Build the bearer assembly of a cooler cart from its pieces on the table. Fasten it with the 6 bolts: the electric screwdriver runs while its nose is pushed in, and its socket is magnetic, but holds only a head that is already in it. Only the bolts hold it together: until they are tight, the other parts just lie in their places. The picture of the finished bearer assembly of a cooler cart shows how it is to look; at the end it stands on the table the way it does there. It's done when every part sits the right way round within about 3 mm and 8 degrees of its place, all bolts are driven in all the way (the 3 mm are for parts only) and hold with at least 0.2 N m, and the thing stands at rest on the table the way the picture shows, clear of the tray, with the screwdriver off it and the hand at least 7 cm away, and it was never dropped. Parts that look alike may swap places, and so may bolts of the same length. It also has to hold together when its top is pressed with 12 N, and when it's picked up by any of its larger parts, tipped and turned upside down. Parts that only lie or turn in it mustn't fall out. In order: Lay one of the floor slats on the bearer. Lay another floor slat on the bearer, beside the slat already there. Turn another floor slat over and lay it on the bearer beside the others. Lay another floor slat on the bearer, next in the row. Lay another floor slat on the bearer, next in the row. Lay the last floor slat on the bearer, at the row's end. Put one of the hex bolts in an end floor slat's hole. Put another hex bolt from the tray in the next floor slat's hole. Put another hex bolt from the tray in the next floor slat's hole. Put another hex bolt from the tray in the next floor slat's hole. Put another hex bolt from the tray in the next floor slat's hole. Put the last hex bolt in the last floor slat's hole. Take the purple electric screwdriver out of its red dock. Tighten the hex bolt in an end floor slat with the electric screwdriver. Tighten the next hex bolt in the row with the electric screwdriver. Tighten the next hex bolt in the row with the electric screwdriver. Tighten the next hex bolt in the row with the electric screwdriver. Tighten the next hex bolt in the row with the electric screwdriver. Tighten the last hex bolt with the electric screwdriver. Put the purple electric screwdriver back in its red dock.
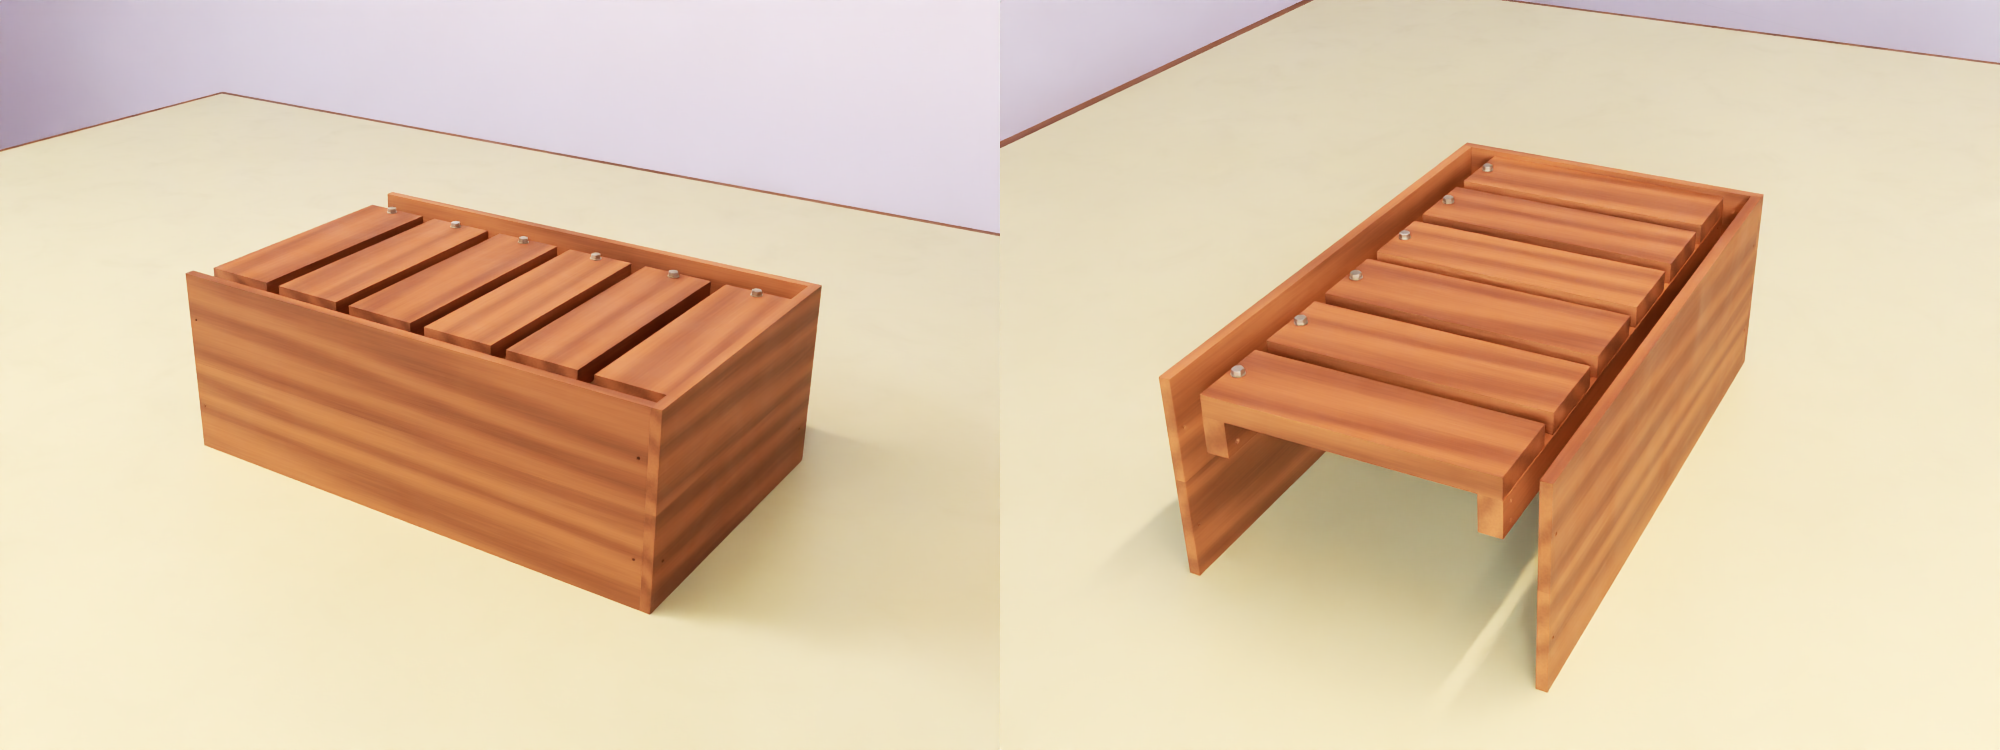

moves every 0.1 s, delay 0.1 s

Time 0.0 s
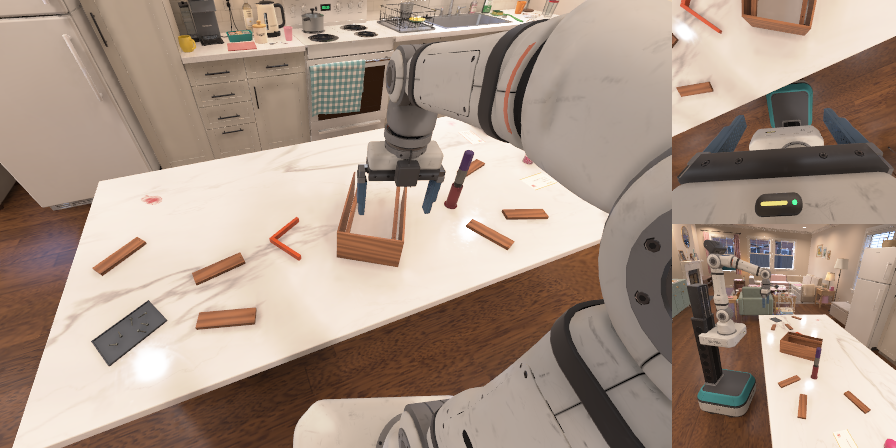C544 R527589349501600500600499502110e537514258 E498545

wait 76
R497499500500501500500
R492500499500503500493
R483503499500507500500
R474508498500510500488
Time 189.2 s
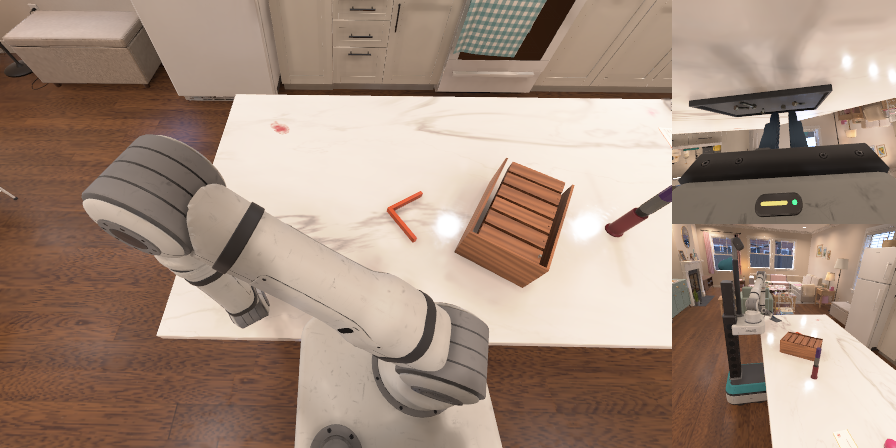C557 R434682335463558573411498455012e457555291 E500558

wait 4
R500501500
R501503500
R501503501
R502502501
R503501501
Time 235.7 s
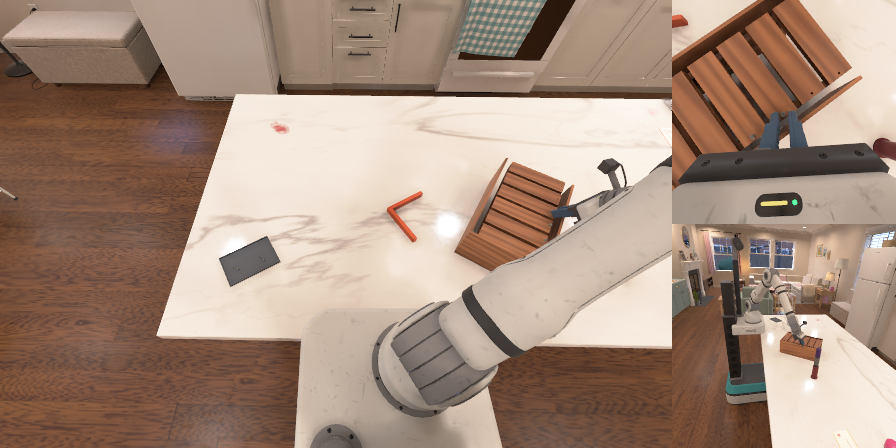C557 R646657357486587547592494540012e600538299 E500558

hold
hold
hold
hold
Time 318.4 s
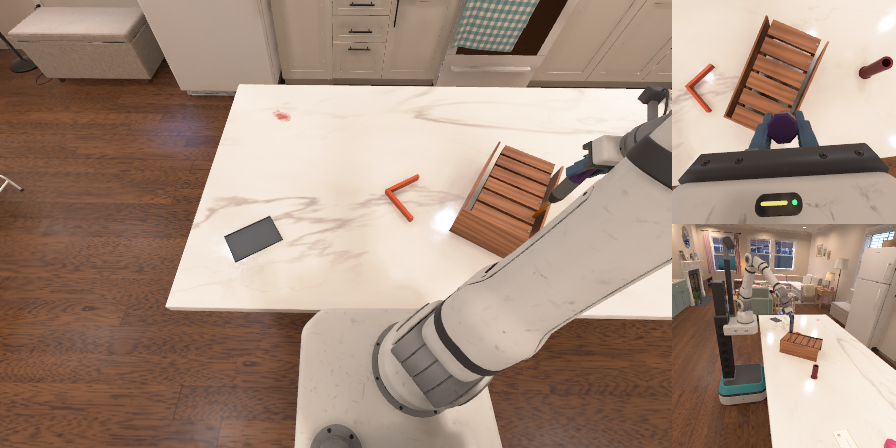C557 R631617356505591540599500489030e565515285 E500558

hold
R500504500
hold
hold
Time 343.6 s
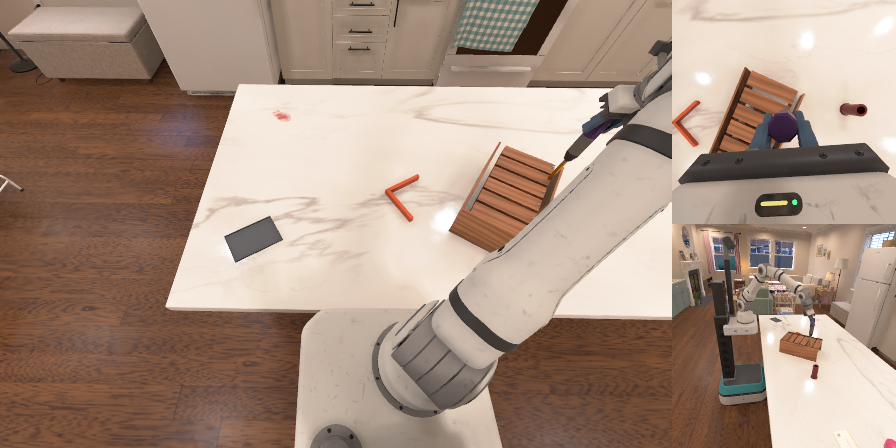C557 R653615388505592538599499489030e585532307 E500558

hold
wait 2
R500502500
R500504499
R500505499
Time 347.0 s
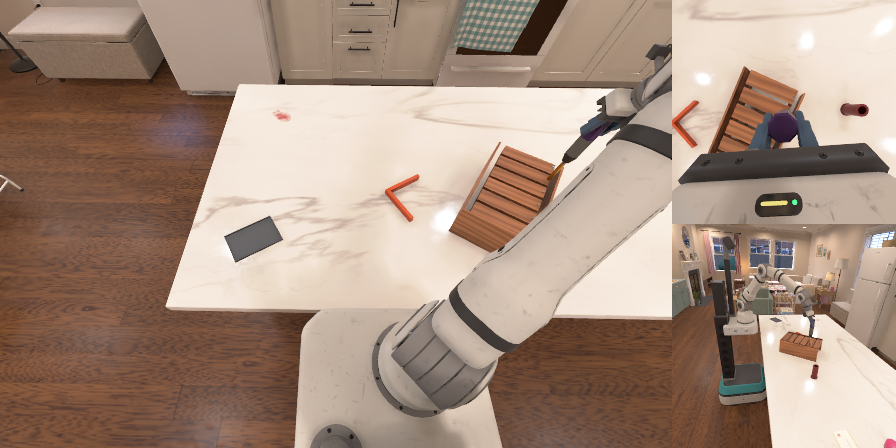C557 R653616388505592538599499489030e586532307 E500558

hold
R500504500
hold
hold
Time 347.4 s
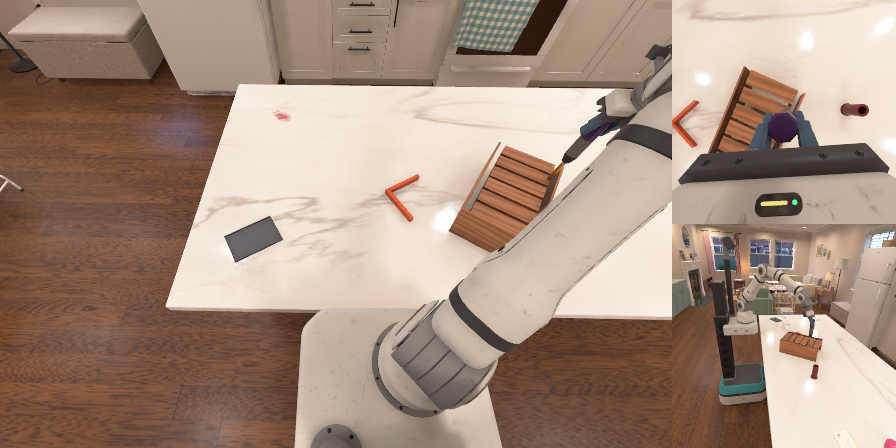C557 R653617388505592538599499489030e586532307 E500558

R500504500
hold
hold
R500504500
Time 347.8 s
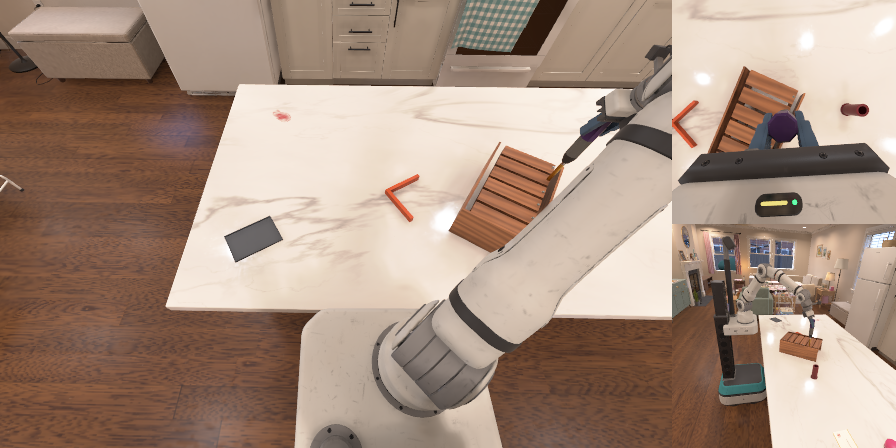C557 R653617388505592538599499489030e586532307 E500558

hold
hold
R500504500
hold
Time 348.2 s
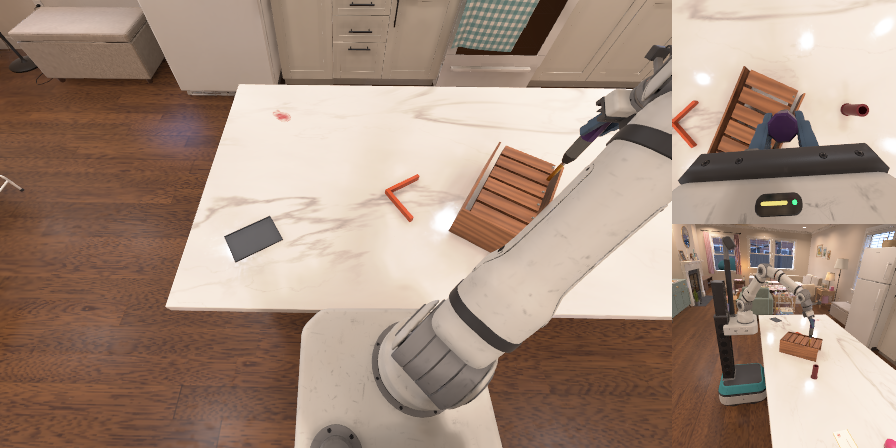C557 R653617388505592538599499489030e586532307 E500558

hold
R500504500
hold
hold
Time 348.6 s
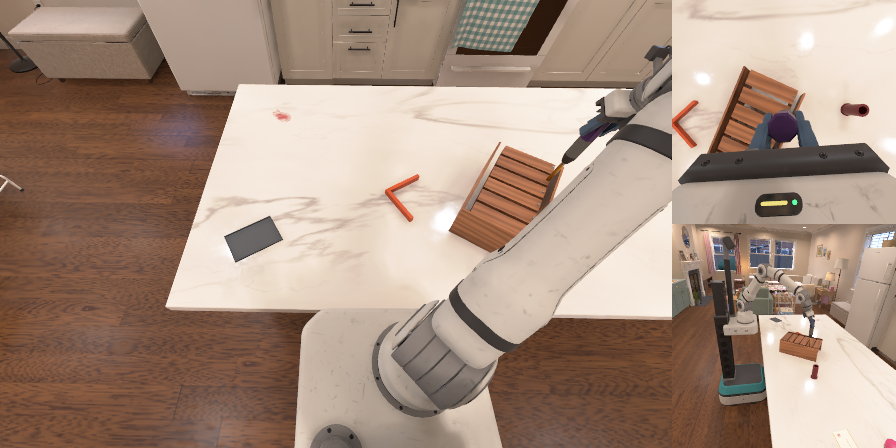C557 R653617388505592538599499489030e586532307 E500558

hold
hold
hold
hold
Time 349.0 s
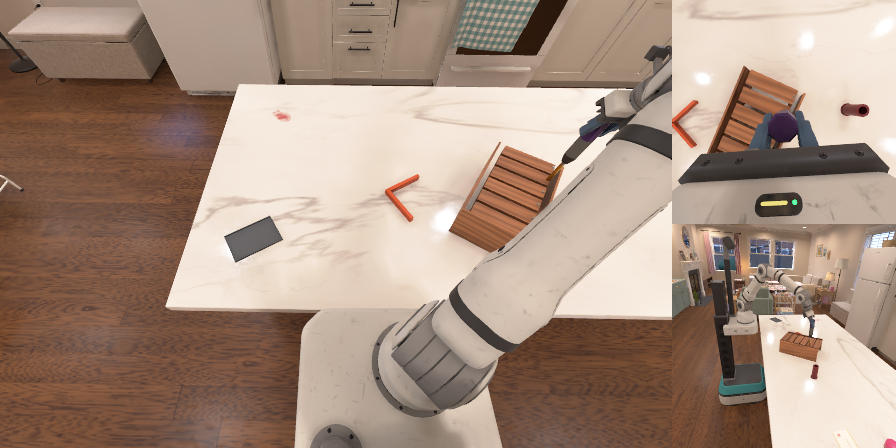C557 R653617388505592538599499489030e586532307 E500558

R501503500
R501502499
R505501499500500503500
R512500498500500508500
R518502498500500512500
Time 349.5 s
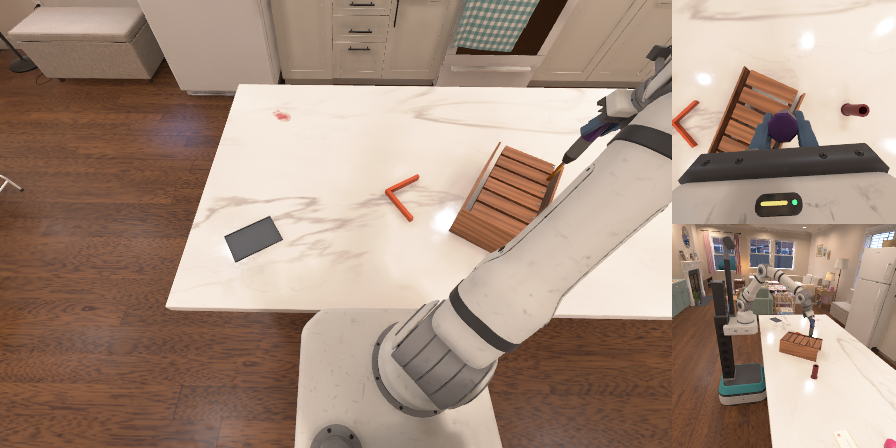C557 R654617388503592539599501489030e587532307 E500558

R522503497501500515500
R524505497501500516500
R525506497501500517500
R523506497501500516500
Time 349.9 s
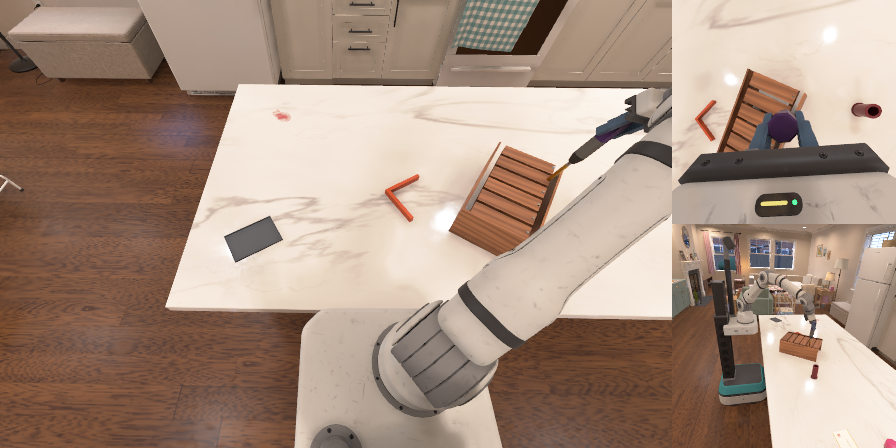C557 R663617387484590540597522490030e600544310 E500558

R518504497501500513500
R511499499501500508500
R503492501500500502500
R496486505500500495500
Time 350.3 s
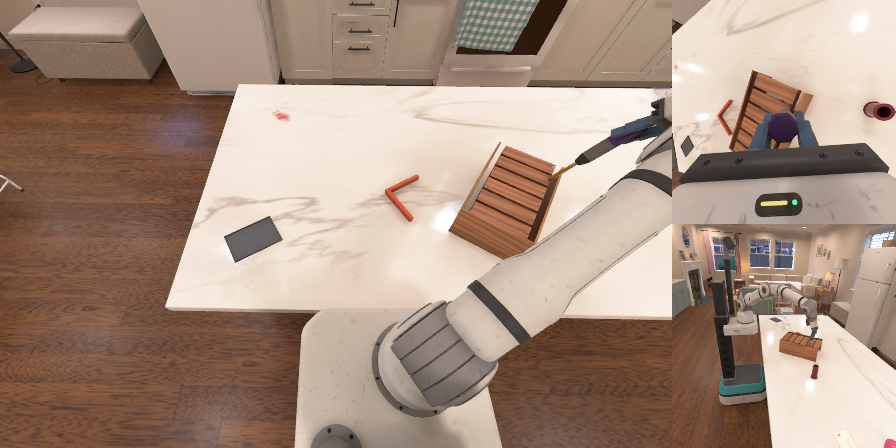C557 R670619386467585541591540491030e612562312 E500558

R491483511499500489500
R487481515499500486500
R486482517499500484500
R486485516498500484500
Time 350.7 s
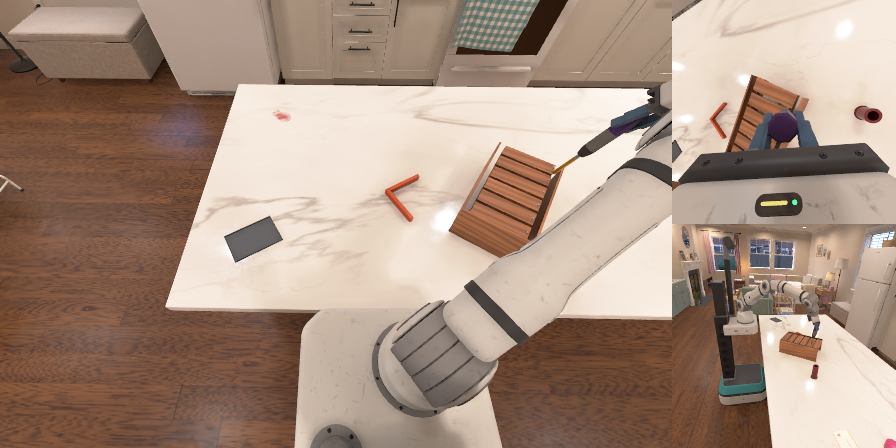C557 R667612391481590540596525490030e602550313 E500558

R486488516498500484500
R488491515499500486500
R491493510499500490500
R495495505500500494500
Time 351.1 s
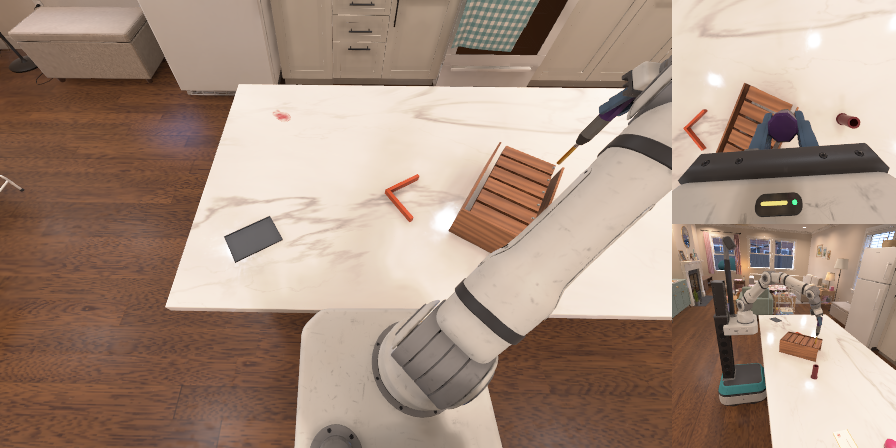C557 R662609398500592538599504490030e594542314 E500558

R498498502
hold
hold
hold
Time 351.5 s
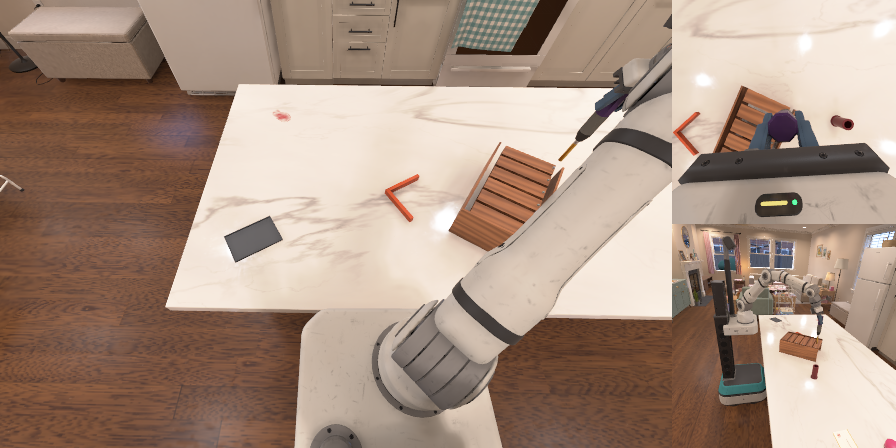C557 R660608399505592538599499490030e591540314 E500558

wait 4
R500502499
R499507498
R499511498
R500510499
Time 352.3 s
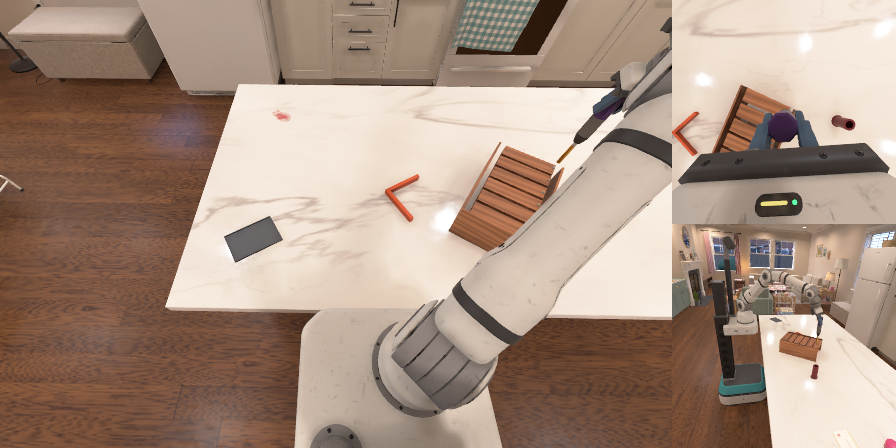C557 R660611399505592538599499490030e591540314 E500558

R500508499
R500506499
R500504499
R500502500
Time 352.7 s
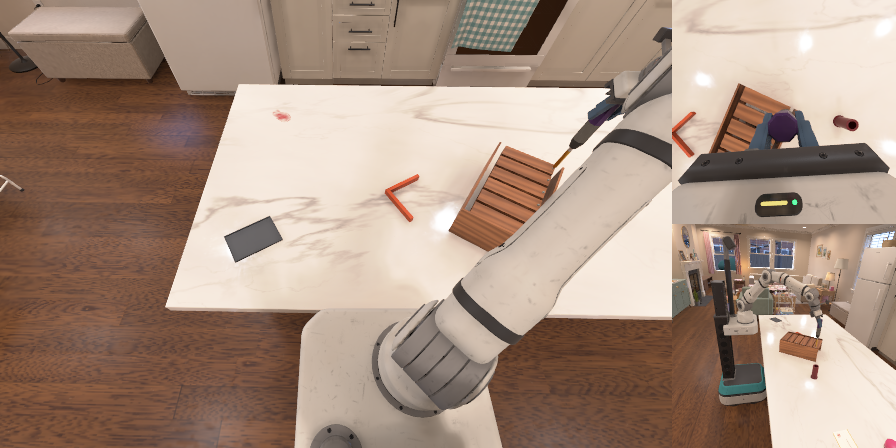C557 R660614399505592538599499490030e592541314 E500558

R500504500
R500506500
hold
R500502500
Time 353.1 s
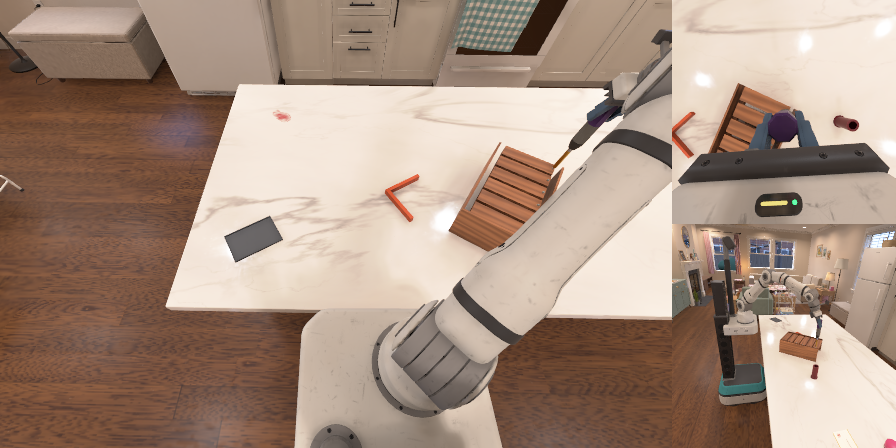C557 R660615399505592538599499490030e592541315 E500558

R500501500
hold
hold
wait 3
R500504500
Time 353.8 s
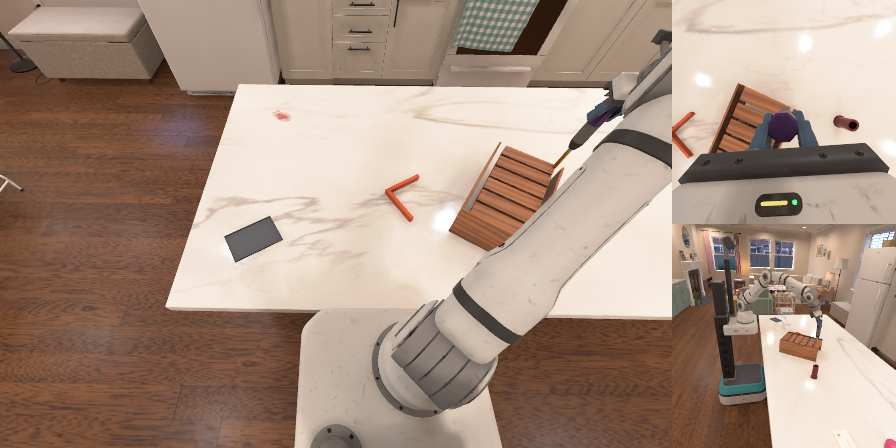C557 R660615399505592538599499490030e592541314 E500558

R500505500
R500503500
R500500500
hold
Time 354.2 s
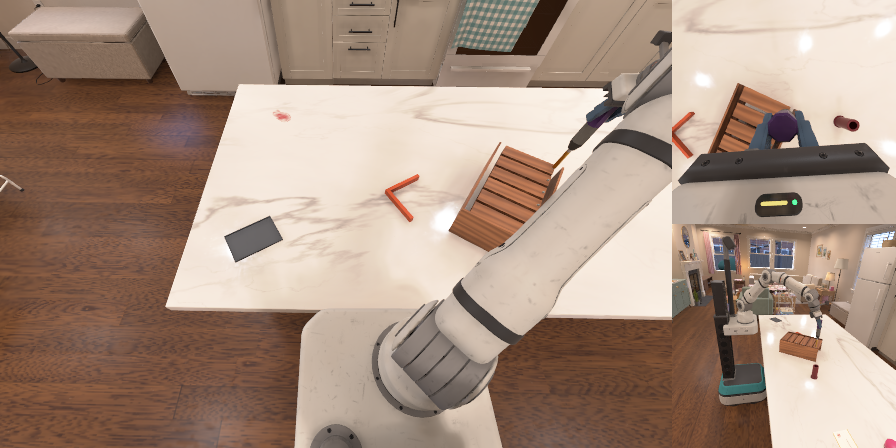C557 R660615399505592538599499490030e592541314 E500558

hold
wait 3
R500503500
R500505500
R500505499
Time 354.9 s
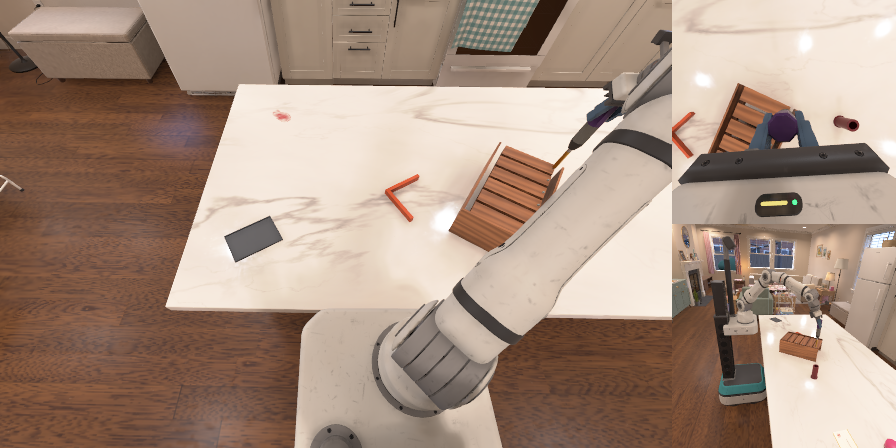C557 R660615399505592538599499490030e592541314 E500558

R500505499
hold
hold
R500504500
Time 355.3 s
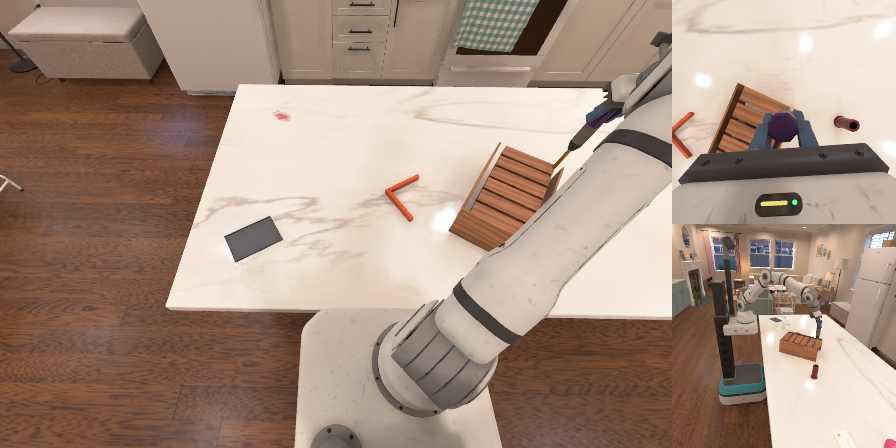C557 R660615398505592539599499490030e592541314 E500558

hold
hold
R500505500
hold
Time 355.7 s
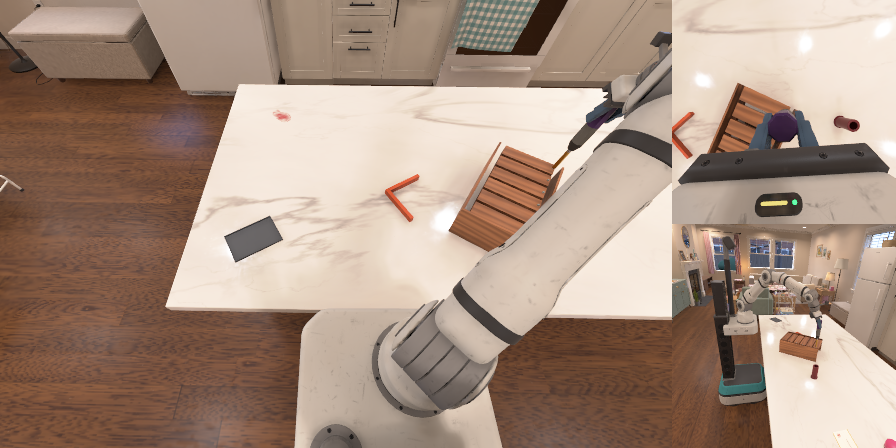C557 R660616399505592539599499490030e592541314 E500558

hold
hold
hold
hold
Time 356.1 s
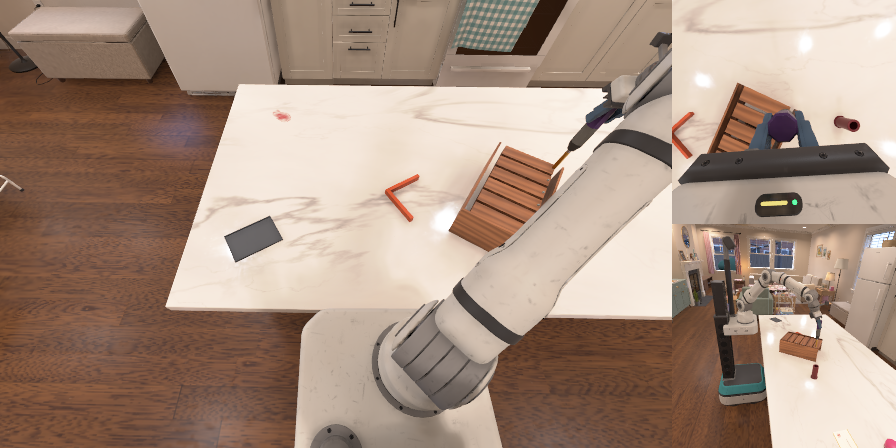C557 R660616399505592539599499490030e592541314 E500558

hold
R500505500
hold
hold
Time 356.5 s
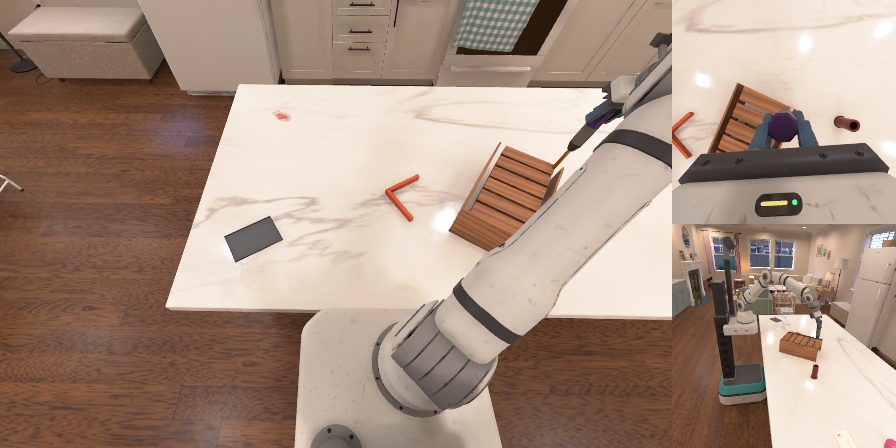C557 R660616399505592539599499490030e592541314 E500558

hold
hold
hold
hold
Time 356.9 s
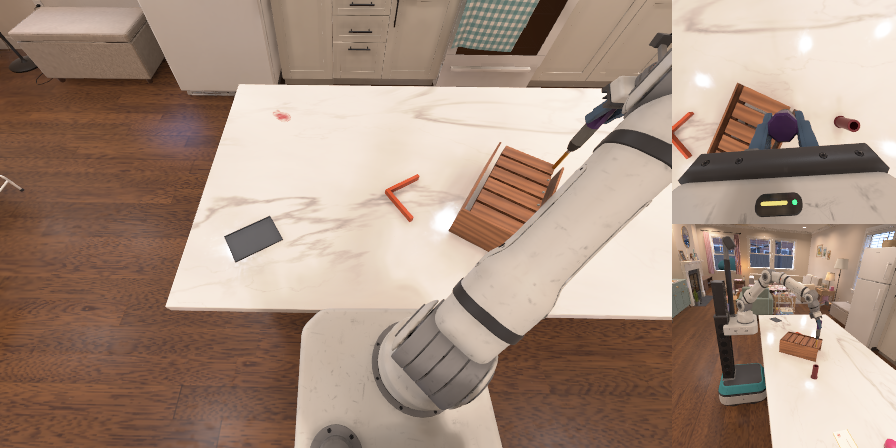C557 R660616399505592539599499490030e592541314 E500558

hold
R500505500
hold
hold
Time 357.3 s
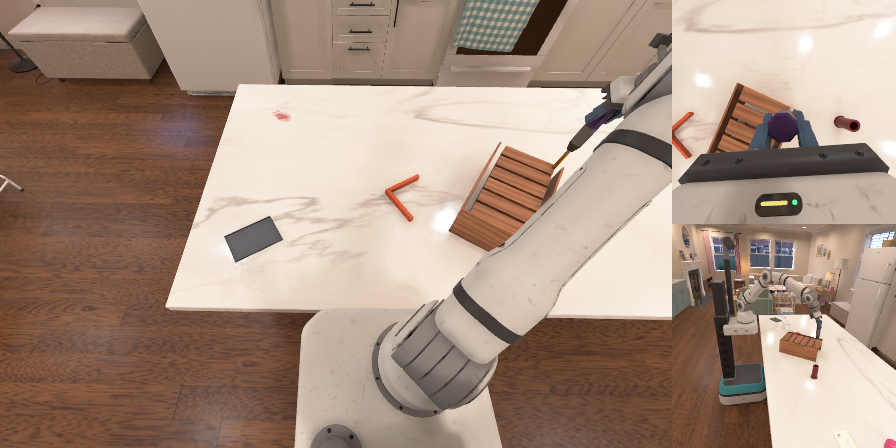C557 R660616399505592539599499490030e592541315 E500558

hold
hold
hold
hold
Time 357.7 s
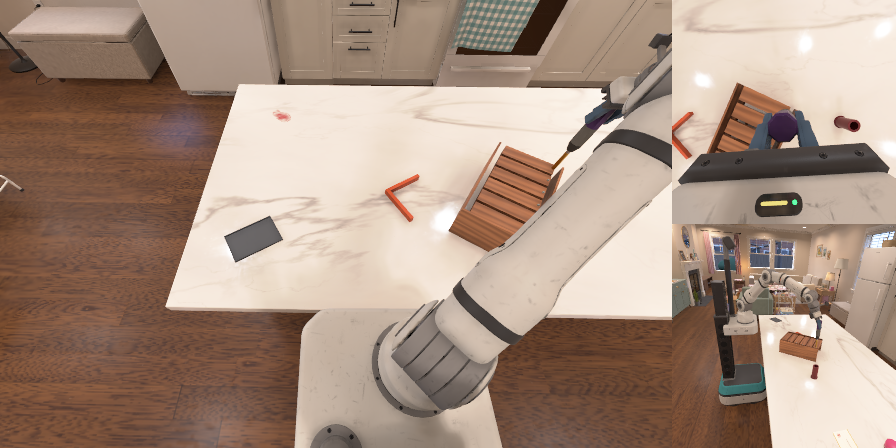C557 R660616399505592539599499490030e592541315 E500558

R500505500
hold
hold
hold
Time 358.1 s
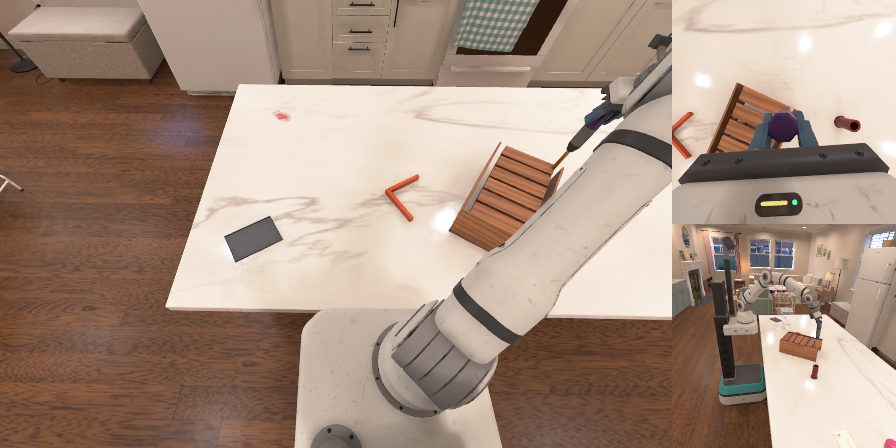C557 R660617399505592539599499490030e592541315 E500558

hold
hold
hold
R500505500
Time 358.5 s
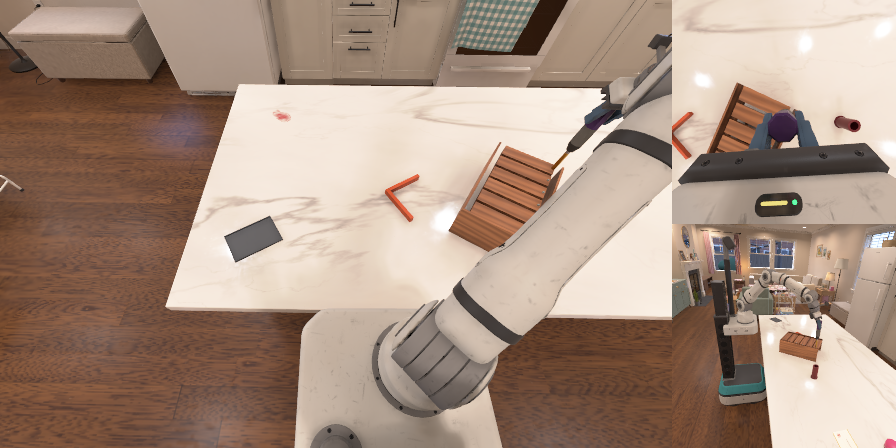C557 R660617399505592539599499490030e592541315 E500558

hold
hold
hold
hold
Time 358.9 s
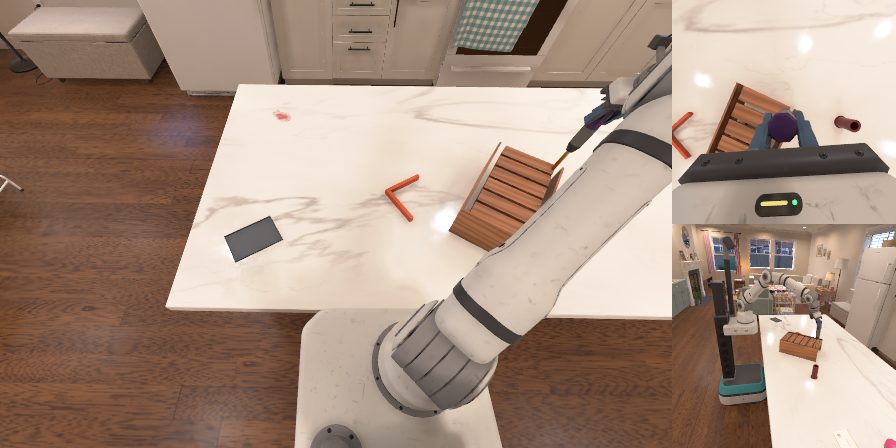C557 R660617399505592539599499490030e592541315 E500558

hold
hold
hold
R500505500
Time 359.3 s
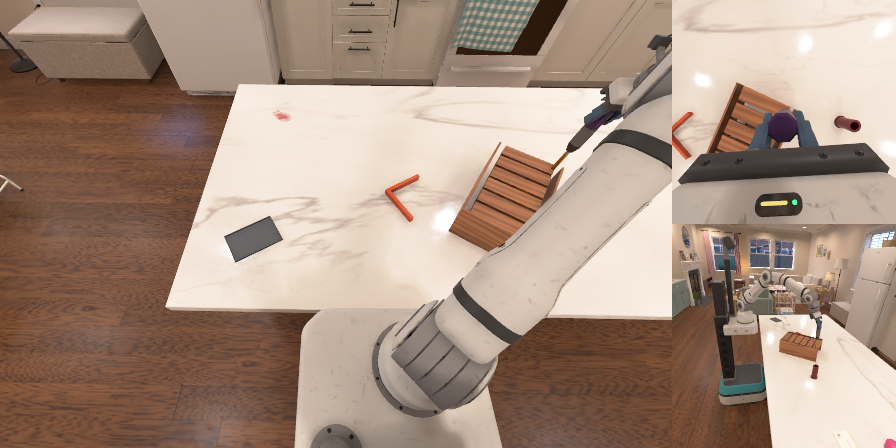C557 R660617399505592539600499490030e592541315 E500558

hold
hold
R500504500
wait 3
R500503500
R499501500499500499500
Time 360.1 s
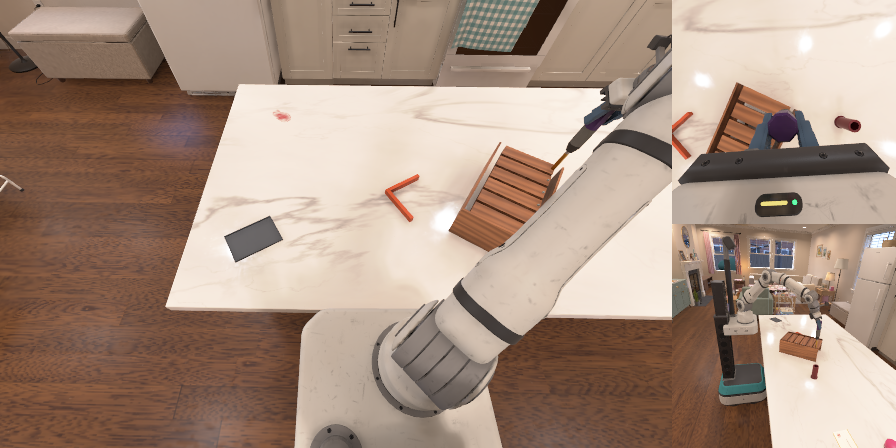C557 R660617399505592539599499490030e592541315 E500558

R493500500498500496500
R486500501498500491500
R478501501498500486500
R474503501498500483500
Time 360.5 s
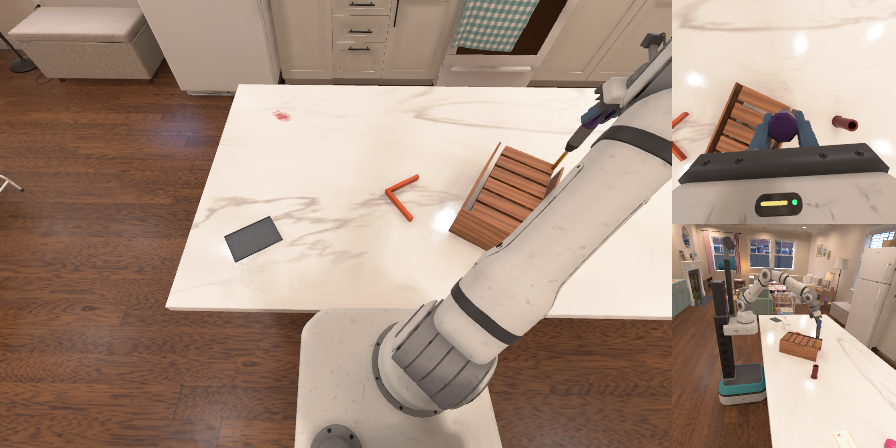C557 R657617399511592538599492490030e588537314 E500558

R473505502497500482500
R474507502497500482500
R479504502498500486500
R486499501499500491500
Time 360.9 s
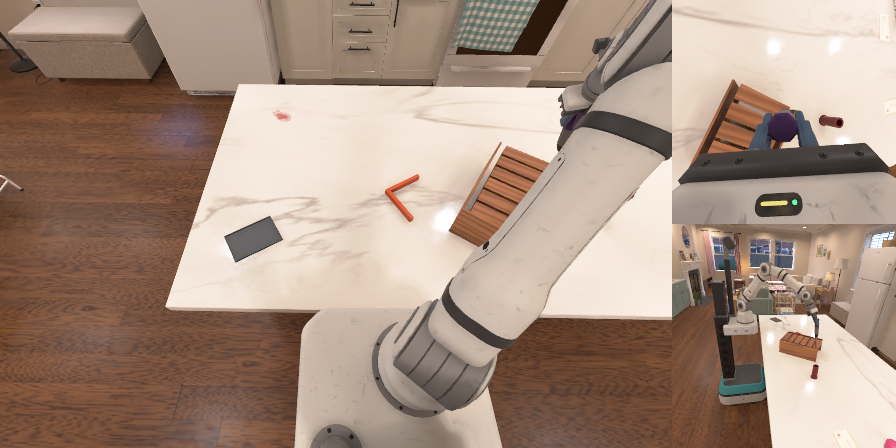C557 R646619400536586535593465490030e575529312 E500558

R493495500499500496500
R497494500
R499495500
hold
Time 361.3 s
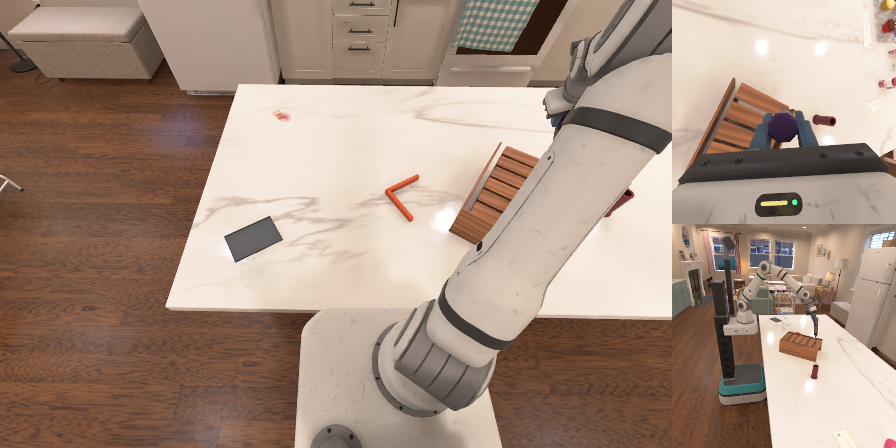C557 R642618400543584534590457491030e570527311 E500558

hold
hold
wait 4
R500499500500500499500
hold
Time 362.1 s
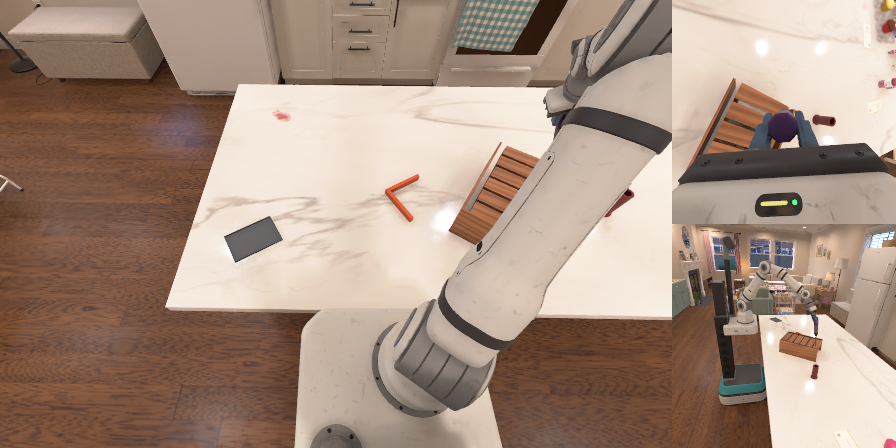C557 R642618400543584534590457491030e570527311 E500558

hold
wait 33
R500497499
R501494499500501500500
R505490498500503501500
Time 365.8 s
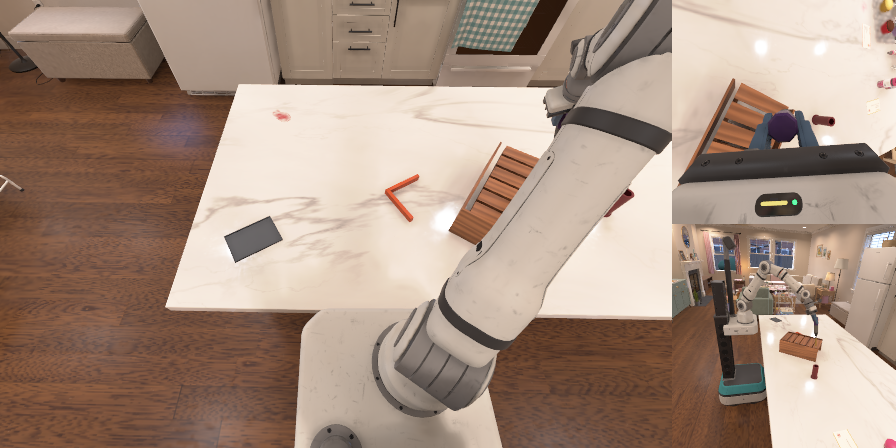C557 R642617400544583534590457491030e570527311 E500558

R510485497501506502500
R518483494501509504500
R526481492501513505500
R533483490502515505500
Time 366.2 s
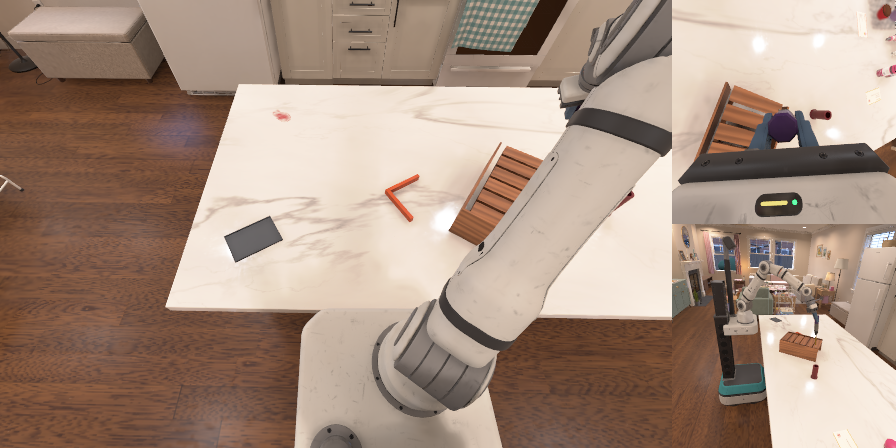C557 R650611398543586529590463478030e573528311 E500558

R538487489503516505500
R541491487503517506500
R543495486503517506500
R543497486503517506500
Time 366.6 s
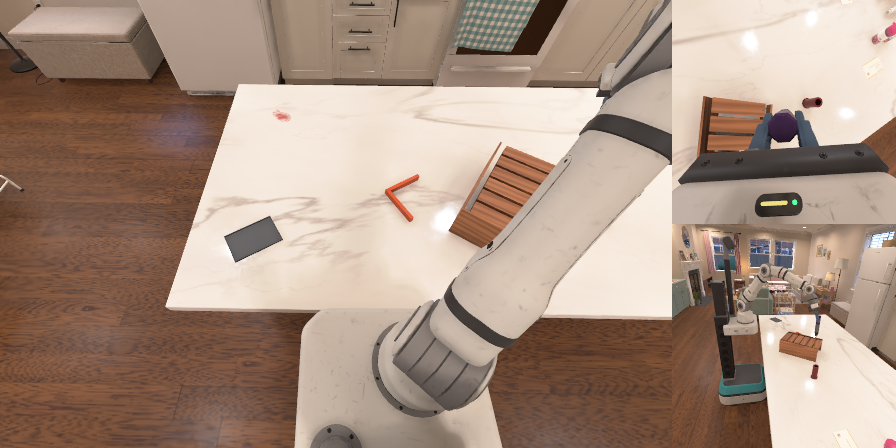C557 R664607394541588522586471458030e579531312 E500558

R543498487504517505500
R543499487505518505500
R543501487505518505500
R542503487505517504500
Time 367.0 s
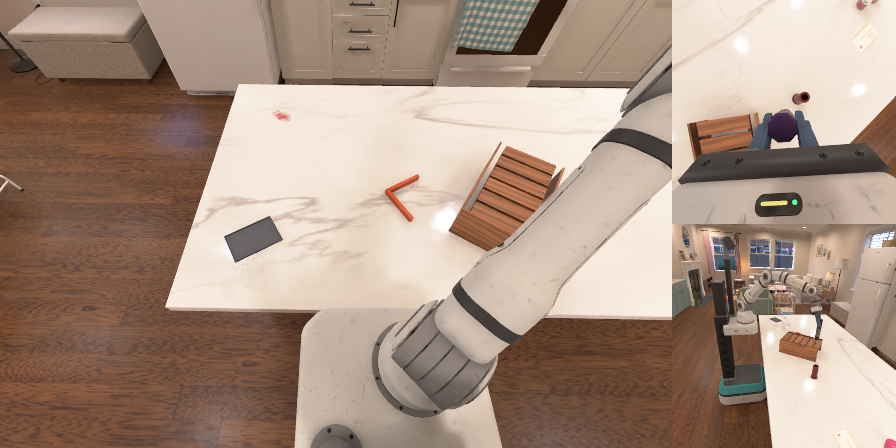C557 R683607388538591517574481435030e591541314 E500558

R541505487505516503500
R538506488505515503500
R535508489505515503500
R530510491505513503500
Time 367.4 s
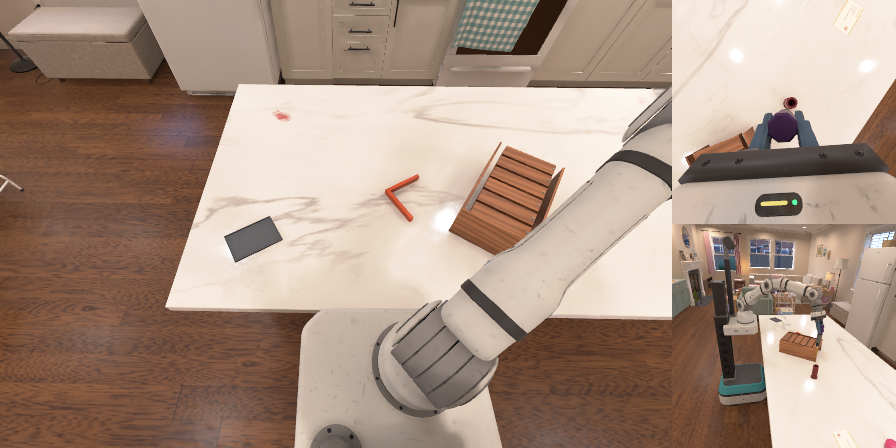C557 R700609383536592515558491419030e604554316 E500558

R524513493504511502500
R518515494503509501500
R512517496503507501500
R507518497502505501500
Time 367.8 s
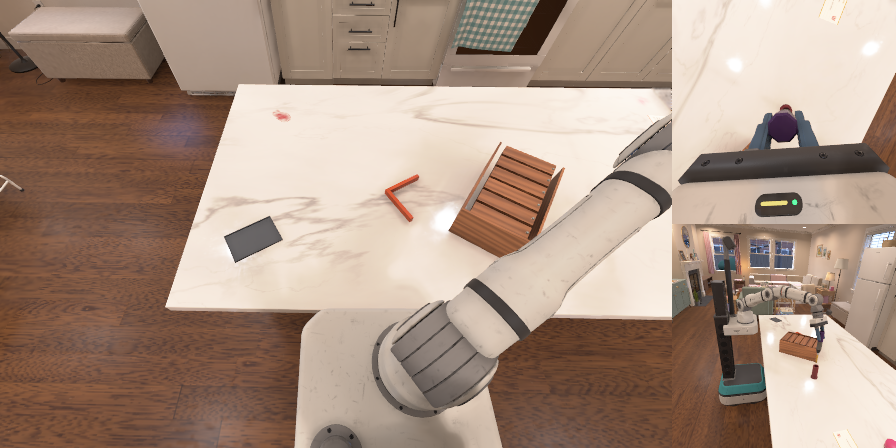C557 R709616380536592515544497410030e612568317 E500558

R503520498501503500500
R501521499
R499522499
R499522499
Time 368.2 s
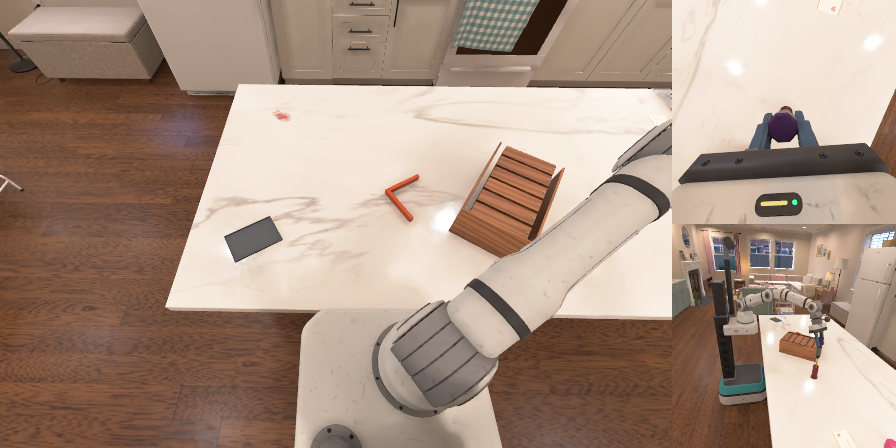C557 R711627380536592515541499409030e614570317 E500558

R500522499
R500521500
R499522500
R499520500
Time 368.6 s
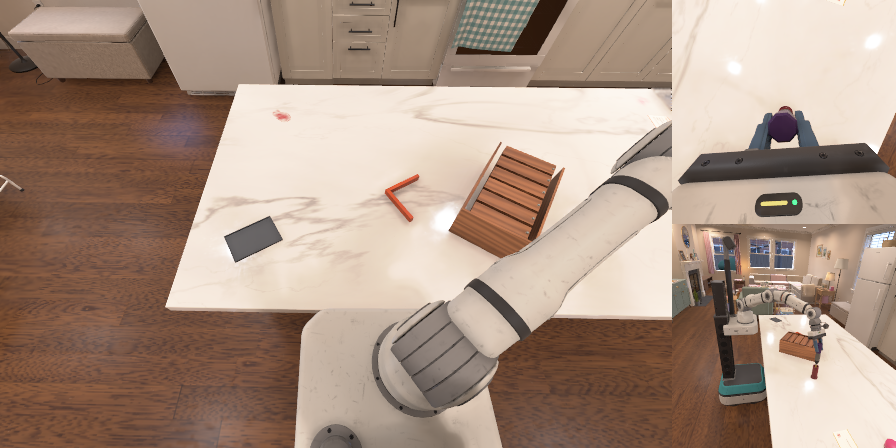C557 R711635380536592515541498409030e614571317 E500558

R499516500
R499510499
R499506499
R500502500
